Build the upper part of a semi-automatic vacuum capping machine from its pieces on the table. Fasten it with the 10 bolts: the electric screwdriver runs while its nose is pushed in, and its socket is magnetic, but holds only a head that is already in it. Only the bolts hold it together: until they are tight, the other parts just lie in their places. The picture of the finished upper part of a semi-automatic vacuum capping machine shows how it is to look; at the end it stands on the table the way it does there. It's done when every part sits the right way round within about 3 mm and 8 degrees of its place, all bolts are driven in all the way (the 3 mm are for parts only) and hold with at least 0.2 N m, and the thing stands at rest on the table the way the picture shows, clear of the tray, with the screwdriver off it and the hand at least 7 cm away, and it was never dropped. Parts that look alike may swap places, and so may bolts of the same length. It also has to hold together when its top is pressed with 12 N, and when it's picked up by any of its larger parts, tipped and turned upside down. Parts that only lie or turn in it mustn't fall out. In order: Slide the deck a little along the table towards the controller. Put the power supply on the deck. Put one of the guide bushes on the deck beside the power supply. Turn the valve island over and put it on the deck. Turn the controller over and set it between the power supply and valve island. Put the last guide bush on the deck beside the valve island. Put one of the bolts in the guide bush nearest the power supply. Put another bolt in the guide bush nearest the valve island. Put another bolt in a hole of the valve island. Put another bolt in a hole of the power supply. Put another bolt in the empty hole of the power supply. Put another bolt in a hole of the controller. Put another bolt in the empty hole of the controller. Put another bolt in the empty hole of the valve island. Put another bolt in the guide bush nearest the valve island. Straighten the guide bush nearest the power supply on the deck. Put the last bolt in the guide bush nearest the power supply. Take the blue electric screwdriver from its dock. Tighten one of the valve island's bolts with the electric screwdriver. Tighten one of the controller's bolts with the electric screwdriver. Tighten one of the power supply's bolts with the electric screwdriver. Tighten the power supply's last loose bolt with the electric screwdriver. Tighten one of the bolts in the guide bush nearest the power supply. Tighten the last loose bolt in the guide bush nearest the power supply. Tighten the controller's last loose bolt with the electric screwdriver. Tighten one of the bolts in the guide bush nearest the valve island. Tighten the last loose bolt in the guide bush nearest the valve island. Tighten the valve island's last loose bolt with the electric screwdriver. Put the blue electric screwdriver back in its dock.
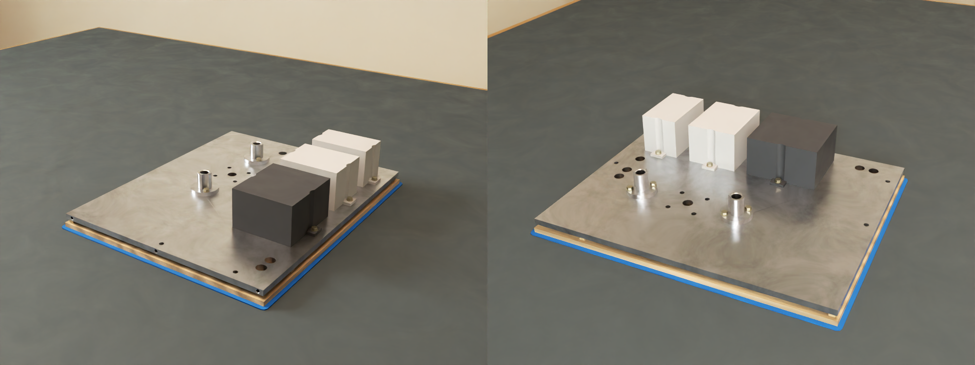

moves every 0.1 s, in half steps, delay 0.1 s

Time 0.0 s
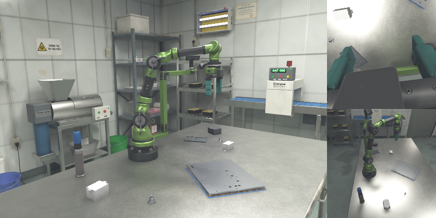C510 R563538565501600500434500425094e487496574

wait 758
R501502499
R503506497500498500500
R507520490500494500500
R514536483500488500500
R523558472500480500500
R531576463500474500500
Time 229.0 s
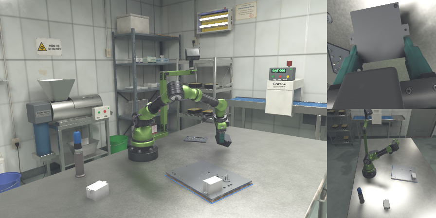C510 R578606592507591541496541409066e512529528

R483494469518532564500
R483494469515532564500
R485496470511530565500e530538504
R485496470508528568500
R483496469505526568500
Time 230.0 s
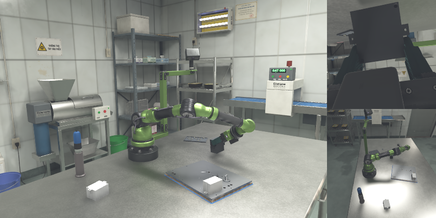C510 R571606577447553566423503436066e527550531

R497522497501502507500
R499518499
R501510501
hold
hold
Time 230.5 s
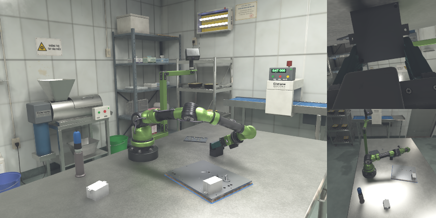C510 R570611577446550567422500437066e529555531

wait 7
R500502500500500500515
hold
hold
hold
hold
hold
hold
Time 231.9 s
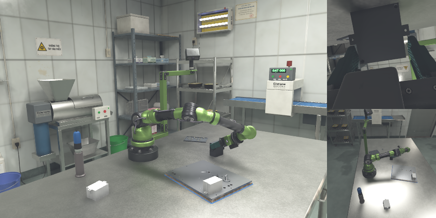C510 R570611577446550567422500437081e529555532

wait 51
R500500500499500499500
R501500499497500497500
R501500499492500494500
R501502499483500486500e486472491
R500504500470500476500
R499506501460500466500
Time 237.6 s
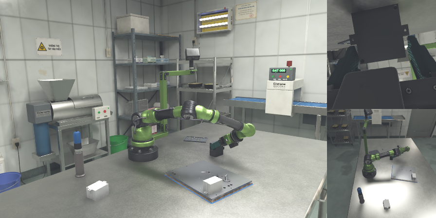C510 R571611577448557564422500437081e528552531

R499508501452500460500
R499508501449500457500e458410514
R499506501448500456500
R499504501448500456500
R500502500448500456500
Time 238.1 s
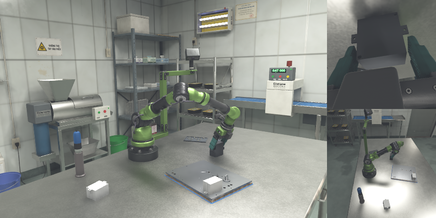C510 R570613577475592530422500437081e518529534

R500500500446500455500e469424571
R501500501445500456500
R500498503446500457500
R499494501448500456500
R499490501451500456500
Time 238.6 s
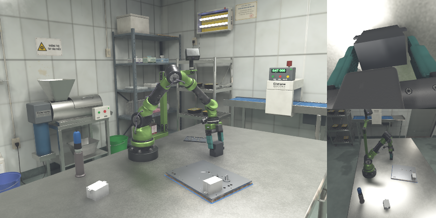C510 R570614577510598486422499437081e510510554

R499490501455500460500e510492572
R501492501462500467500
R503496500473502476500
R503498500482500484500
R501500499
